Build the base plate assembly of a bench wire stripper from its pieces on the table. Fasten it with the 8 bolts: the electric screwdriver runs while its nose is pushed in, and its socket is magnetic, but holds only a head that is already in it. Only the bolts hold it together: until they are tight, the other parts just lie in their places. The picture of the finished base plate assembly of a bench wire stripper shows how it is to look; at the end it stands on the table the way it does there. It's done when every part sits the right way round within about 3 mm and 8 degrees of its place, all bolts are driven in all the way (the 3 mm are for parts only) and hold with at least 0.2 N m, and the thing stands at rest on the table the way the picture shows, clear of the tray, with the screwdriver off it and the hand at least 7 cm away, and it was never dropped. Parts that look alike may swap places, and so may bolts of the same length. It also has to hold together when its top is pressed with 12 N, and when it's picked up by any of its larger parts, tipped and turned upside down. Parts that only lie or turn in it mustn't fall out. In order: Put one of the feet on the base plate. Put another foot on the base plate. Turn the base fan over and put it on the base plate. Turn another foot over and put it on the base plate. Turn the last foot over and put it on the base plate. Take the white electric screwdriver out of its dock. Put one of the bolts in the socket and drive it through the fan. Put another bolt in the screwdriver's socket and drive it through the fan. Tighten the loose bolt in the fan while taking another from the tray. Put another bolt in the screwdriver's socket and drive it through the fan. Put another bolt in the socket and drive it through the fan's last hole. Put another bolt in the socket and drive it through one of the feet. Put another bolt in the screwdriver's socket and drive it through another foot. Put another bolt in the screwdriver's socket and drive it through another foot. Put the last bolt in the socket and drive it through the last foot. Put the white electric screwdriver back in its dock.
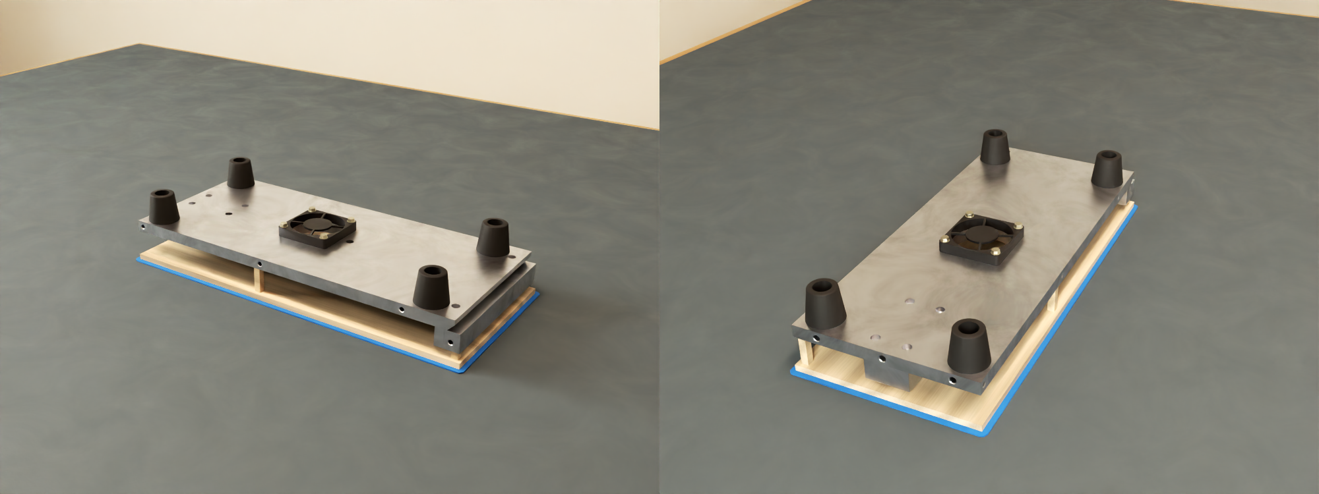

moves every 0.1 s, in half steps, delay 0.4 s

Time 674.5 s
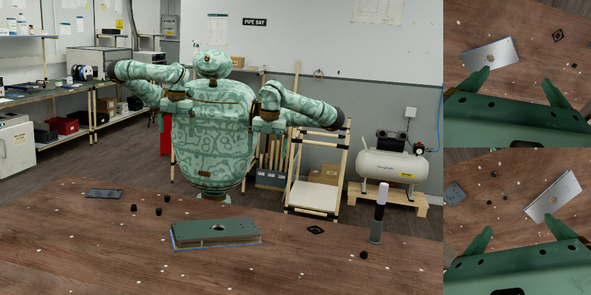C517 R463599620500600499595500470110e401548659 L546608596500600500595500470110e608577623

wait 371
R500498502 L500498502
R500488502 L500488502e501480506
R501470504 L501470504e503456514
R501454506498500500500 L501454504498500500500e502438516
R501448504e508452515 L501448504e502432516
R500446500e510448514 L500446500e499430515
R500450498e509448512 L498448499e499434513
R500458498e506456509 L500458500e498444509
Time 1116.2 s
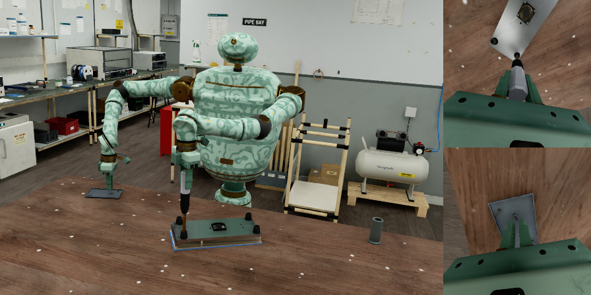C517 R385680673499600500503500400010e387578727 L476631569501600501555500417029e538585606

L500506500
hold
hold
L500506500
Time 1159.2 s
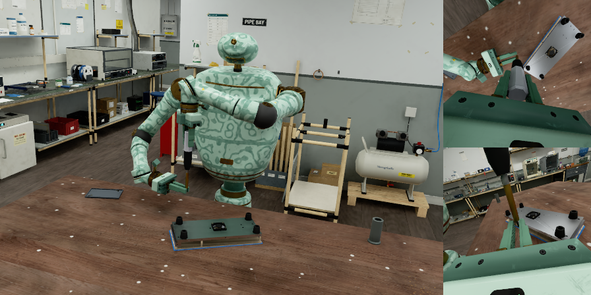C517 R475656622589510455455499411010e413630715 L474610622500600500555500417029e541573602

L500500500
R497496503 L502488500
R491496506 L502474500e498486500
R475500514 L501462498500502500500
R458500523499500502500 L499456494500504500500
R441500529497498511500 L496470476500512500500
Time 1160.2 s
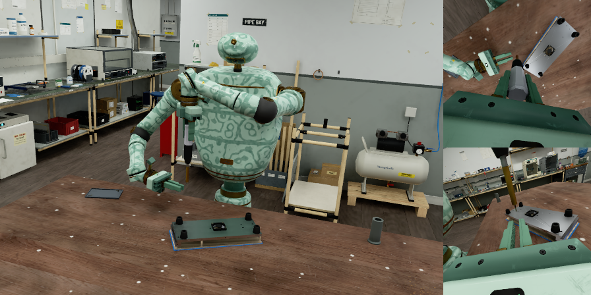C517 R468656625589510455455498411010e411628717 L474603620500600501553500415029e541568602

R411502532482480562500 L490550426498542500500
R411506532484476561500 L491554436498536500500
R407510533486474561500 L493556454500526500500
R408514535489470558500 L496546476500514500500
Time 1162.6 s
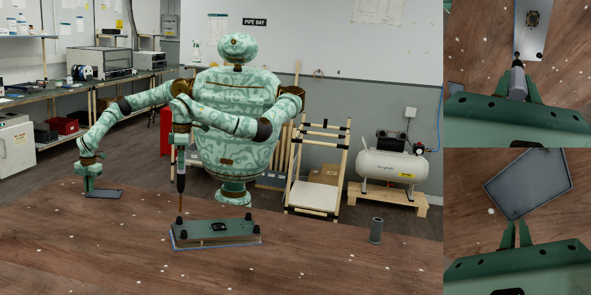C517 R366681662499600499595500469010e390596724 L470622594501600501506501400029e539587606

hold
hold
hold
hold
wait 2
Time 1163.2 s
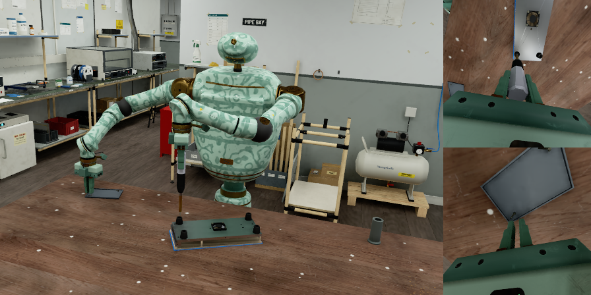C517 R366681662499600499595501468010e391597724 L470622594501600501506501400029e539587606

hold
hold
hold
hold
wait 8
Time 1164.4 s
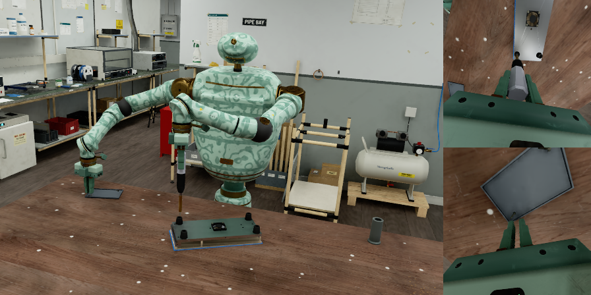C517 R366681662499600499595500468010e391597724 L470622594501600501506501400029e539587606

hold
hold
hold
hold
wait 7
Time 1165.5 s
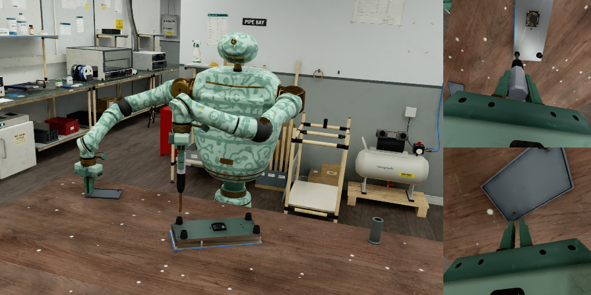C517 R366681662499600499595500468010e391597724 L470622594501600501506501400029e539587606

hold
hold
hold
hold
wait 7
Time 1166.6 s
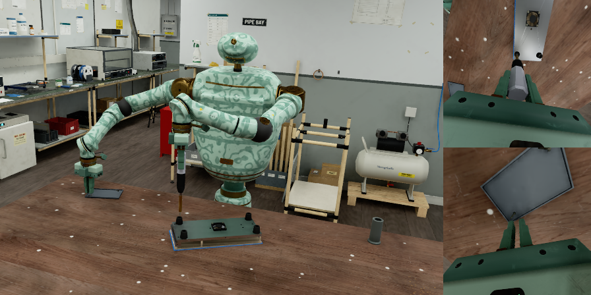C517 R366681662499600499595500468010e391597724 L470622594501600501506501400029e539587606

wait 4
L500500500
L500502500
L498504500
L498506500
L500508502
L500508502
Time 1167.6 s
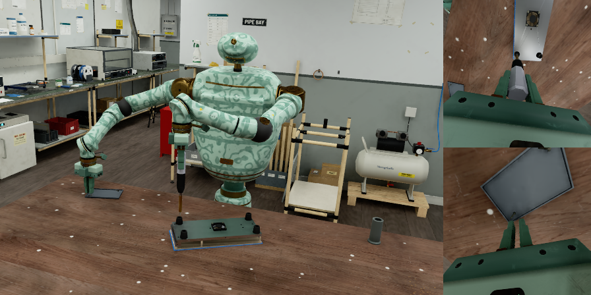C517 R366681662499600499595500468010e391597724 L470623594501600501506501400029e539587606

L500508500
L500506500
L500506500
L500506500
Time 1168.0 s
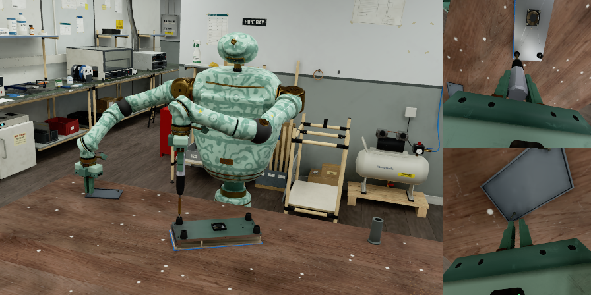C517 R366681662499600499595500468010e391597724 L470624594501600501506501400029e539588606

L502506500
L502504501
L502506501
L500506502
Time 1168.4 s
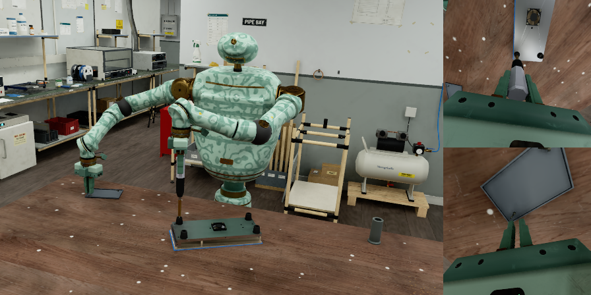C517 R366681662499600499595500468010e391597724 L470627594501600501506501400029e538590607

L500496502
hold
hold
hold
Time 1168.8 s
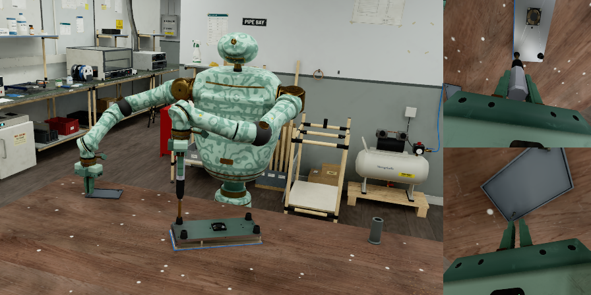C517 R366681662499600499595501468010e391597724 L470628594501600501506501400029e539591607

hold
hold
hold
hold
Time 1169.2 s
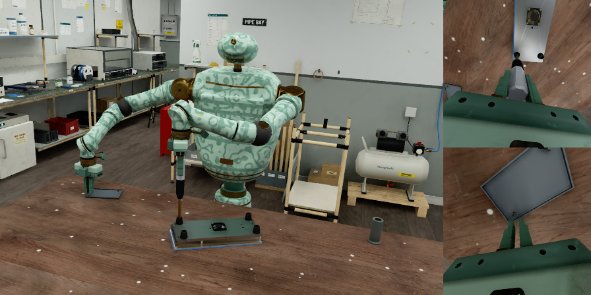C517 R366681662499600499595500468010e391597724 L470628594501600501506501400029e539591607

L500500500
L498506500
L498510500
L500508498
L503500497
L504500501
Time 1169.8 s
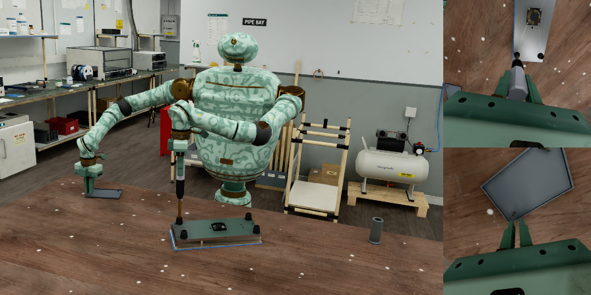C517 R366681662499600499595501468010e391597724 L470628594501600501506501400029e539591607

L505504503
L503506503
L501508504
L499506504
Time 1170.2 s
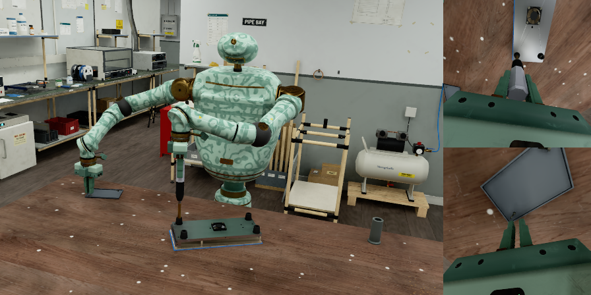C517 R366681662499600499595500468010e391597724 L470630593501600501506501400029e538592607

L497504503
L496504501
L500506498
L501506496500500500500
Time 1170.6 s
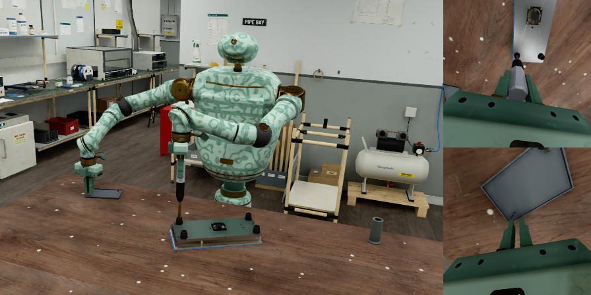C517 R366681662499600499595501468010e391597723 L470631594501600500506500400029e539593607

L503506497
L504504501
hold
L502506501
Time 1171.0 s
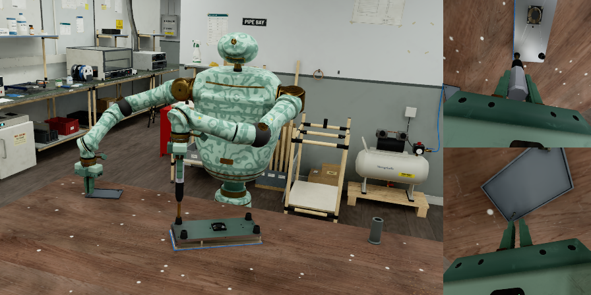C517 R366681662499600499595500468010e391597723 L469631594501600501506501400029e538592608

hold
hold
hold
Le515450476
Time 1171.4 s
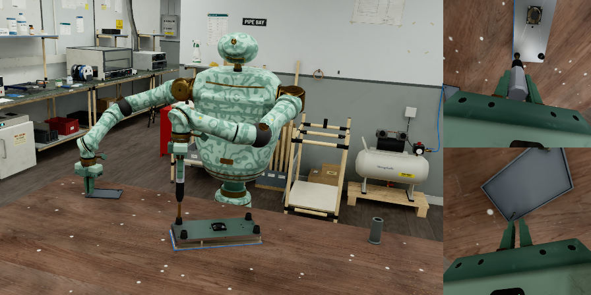C517 R366681662499600499595500468010e391597723 L470631594501600500506500400029e539593608

L502504500
L503496497
L502490500
L500494500
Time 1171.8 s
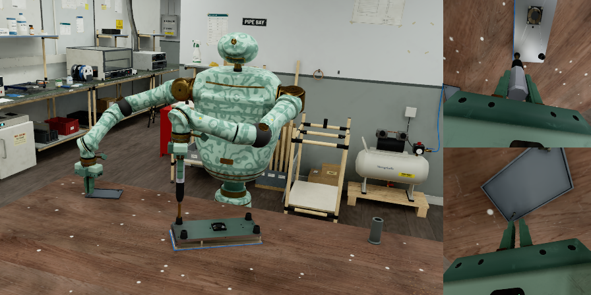C517 R366681662499600499595501468010e391597724 L470631594501600501506501400029e539593608

L500500502
L503502503
L505502503
L503502503
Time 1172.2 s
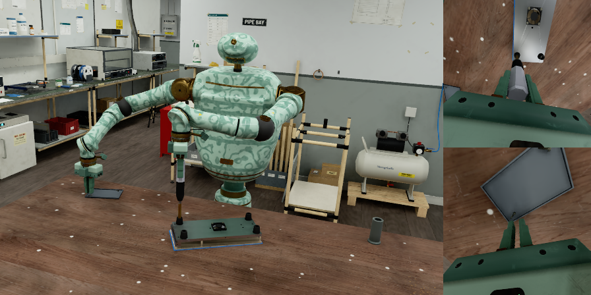C517 R366681662499600499595500468010e391597724 L470630594501600501506500400029e540585604

L499500504
L497500503
L498500499
L499500496
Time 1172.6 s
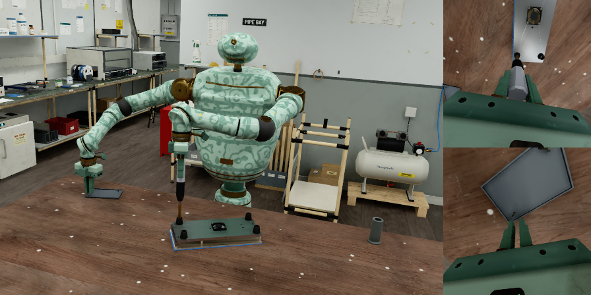C517 R366681662499600499595501468010e391597724 L470630594500600500506500400029e541586604

L501498496
L503498497
L506498501
hold
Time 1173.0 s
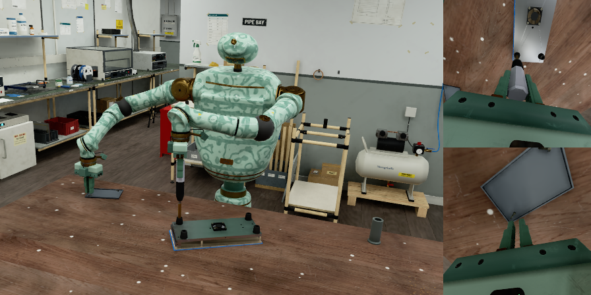C517 R366681662499600499595500468010e391597724 L470630594501600501506501400029e540585604

L503500505
L499498504
hold
L498500500
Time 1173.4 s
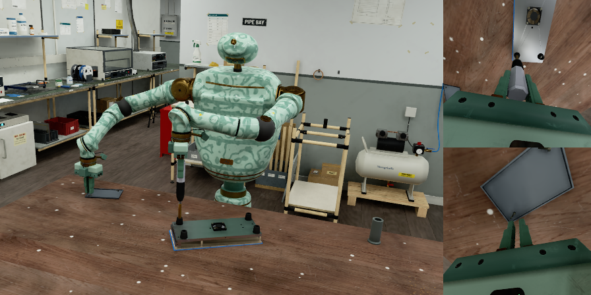C517 R366681662499600499595500468010e391597724 L470630594501600500506500400029e541585604

hold
hold
hold
Le506462490
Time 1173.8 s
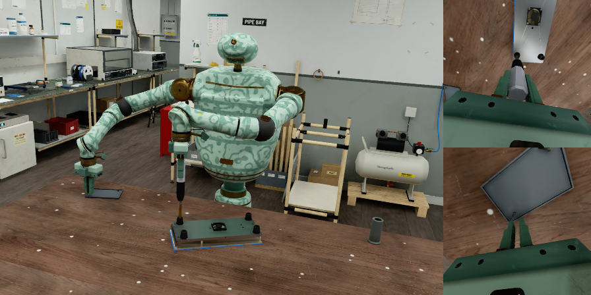C517 R366681662499600499595500468010e391597724 L470630594501600500506500400029e541585604

hold
hold
L502502500
L502506500
hold
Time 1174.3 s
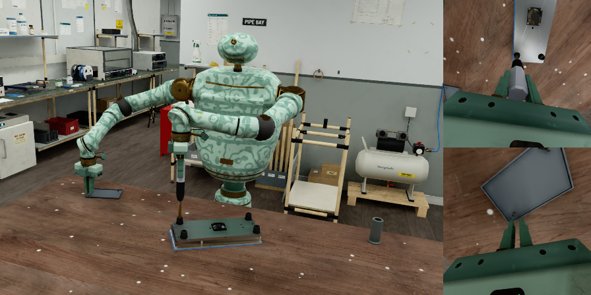C517 R366681662499600499595500468010e391597724 L470631594501600501506500400029e541582604

hold
hold
L502506500
hold
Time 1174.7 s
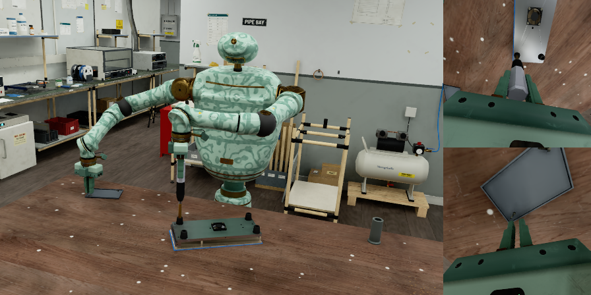C517 R366681662499600499595500468010e391597723 L470631594501600501506501400029e541581603

hold
L500506498
hold
hold
hold
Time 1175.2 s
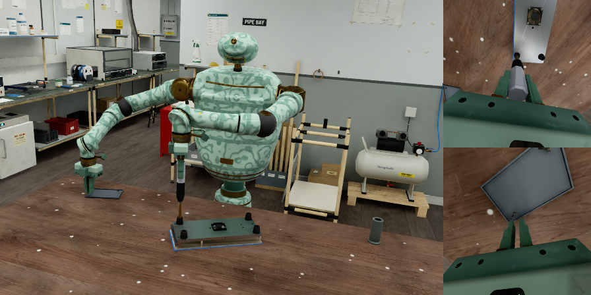C517 R366681662499600499595500468010e391597723 L470631594501600501506501400029e542581603

hold
hold
Le503492497
L502506500
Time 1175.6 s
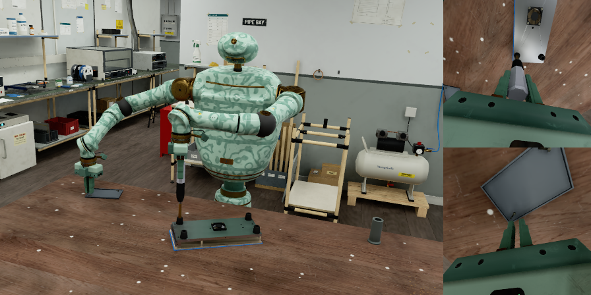C517 R366681662499600499595501468010e391597723 L470631594501600501506501400029e541581603

hold
hold
hold
L500506500
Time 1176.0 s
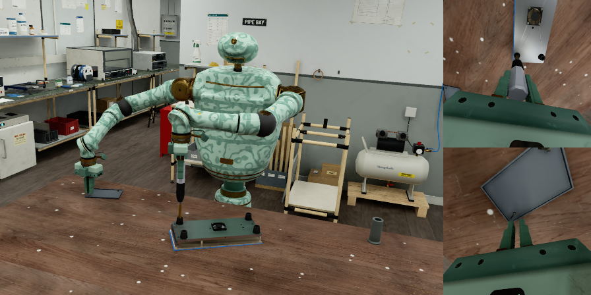C517 R366681662499600499595501468010e391597723 L470631594501600501506501400029e541580603

hold
L502506500
hold
hold
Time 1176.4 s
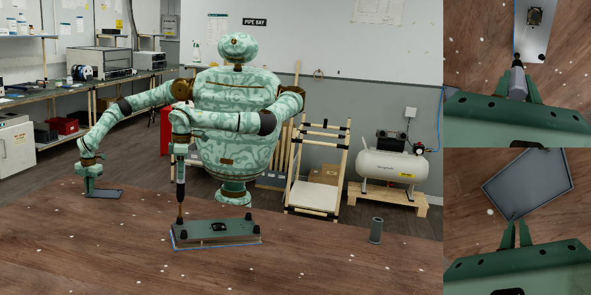C517 R366681662499600499595501468010e391597723 L470632594501600501506501400029e542580603

L500506500
hold
hold
L501506498
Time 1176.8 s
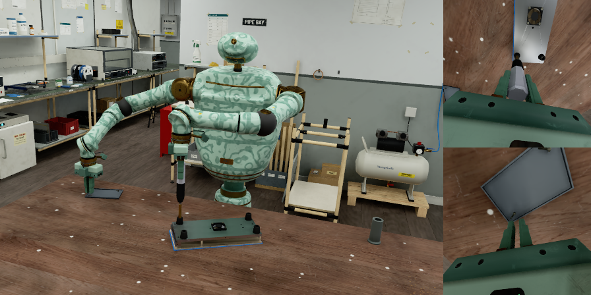C517 R366681662499600499595501468010e391597723 L470632594501600501506501400029e542580603

hold
hold
hold
Le501494498
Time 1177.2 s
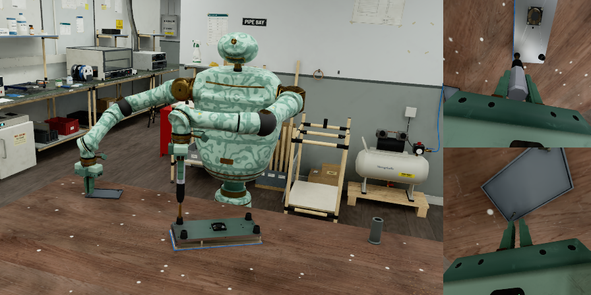C517 R366681662499600499595501468010e391597723 L470632594501600501506501400029e542580603

hold
L502506500
hold
hold
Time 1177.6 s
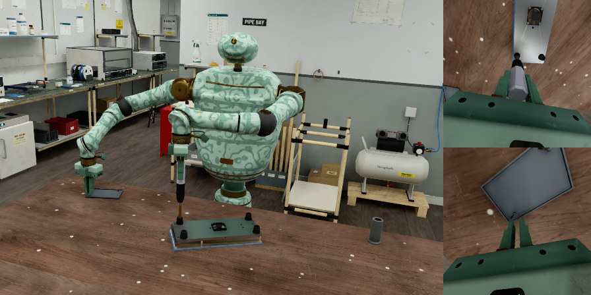C517 R366681662499600499595500468010e391597723 L470632594501600501506501400029e542580603

hold
hold
L500506500
hold
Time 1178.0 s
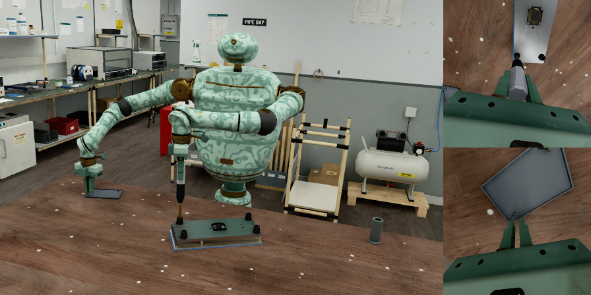C517 R366681662499600499595501468010e391597724 L470632594501600501506501400029e542579602

hold
L502506500
hold
hold
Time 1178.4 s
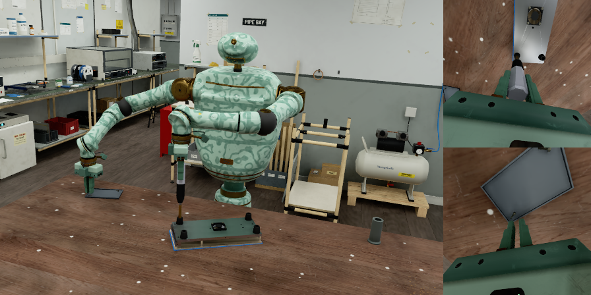C517 R366681662499600499595501468010e391597724 L470632594501600501506501400029e542579603

hold
L500508498
hold
L502506500
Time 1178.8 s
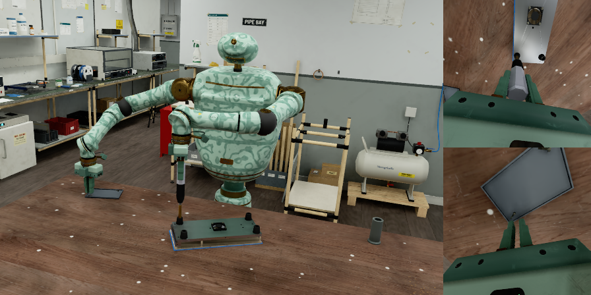C517 R366681662499600499595501468010e391597724 L470632594501600501506501400029e542579603

hold
L502506500
hold
hold
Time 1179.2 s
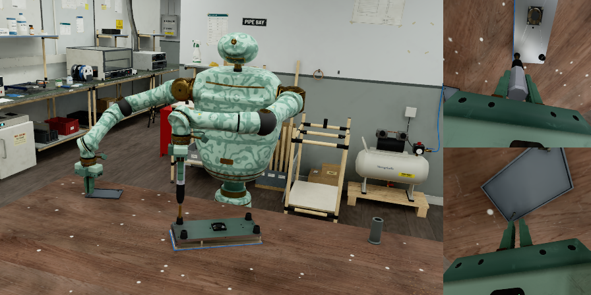C517 R366681662499600499595501468010e391597724 L470633594501600501506501400029e541579603

hold
L502508500
hold
hold
